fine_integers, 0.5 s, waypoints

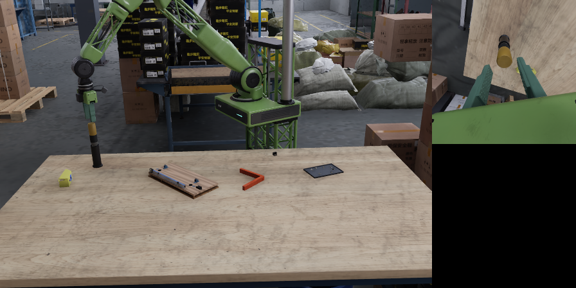R 879 -26 234, -1 -1 -100, -17 99 0, 50. Base. Camera 1250 1942 845, -43 -83 -37, -88 47 -3
87879,-2553,23411,2685,-31194,66,4998,0,0,0

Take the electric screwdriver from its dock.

87857,-2517,21715,2682,-31203,59,4269,-18,-2,1
